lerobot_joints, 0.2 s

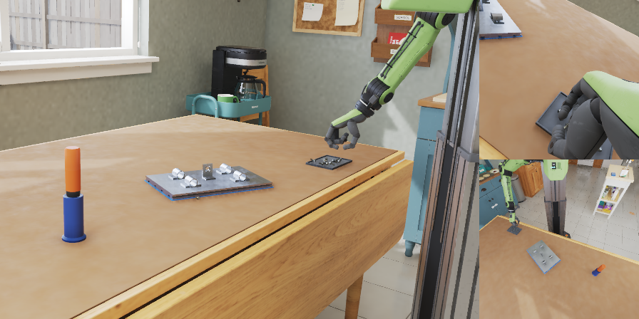R joints -55 50 84 7 74, 138 -447 58, 1 25 -97, 94 -32 -8, 3, tips 17 34 106, 18 61 108, 6 43 74, -10 40 66. Torso joints 870. Base. Camera 348 1323 466, 6 -97 -25, -100 -7 5
{"j1.pos": -55.2, "j2.pos": 49.7, "j3.pos": 83.6, "j4.pos": 6.5, "j5.pos": 73.6, "grip.pos": 4, "thumb_x.pos": 17.5, "thumb_y.pos": 33.6, "thumb_z.pos": 106.3, "index_x.pos": 18.3, "index_y.pos": 60.9, "index_z.pos": 107.9, "middle_x.pos": 6.0, "middle_y.pos": 43.2, "middle_z.pos": 74.3, "ring_x.pos": -9.9, "ring_y.pos": 40.0, "ring_z.pos": 65.7, "t1.pos": 870.3, "forward.pos": 0.0, "left.pos": 0.0, "turn_left.pos": 0.0}

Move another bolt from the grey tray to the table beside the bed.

{"j1.pos": -55.0, "j2.pos": 50.4, "j3.pos": 85.4, "j4.pos": 5.3, "j5.pos": 72.9, "grip.pos": 4, "thumb_x.pos": 17.6, "thumb_y.pos": 33.6, "thumb_z.pos": 106.4, "index_x.pos": 18.2, "index_y.pos": 61.0, "index_z.pos": 107.8, "middle_x.pos": 5.8, "middle_y.pos": 43.3, "middle_z.pos": 73.8, "ring_x.pos": -9.9, "ring_y.pos": 40.1, "ring_z.pos": 65.4, "t1.pos": 870.3, "forward.pos": 0.0, "left.pos": 0.0, "turn_left.pos": 0.0}
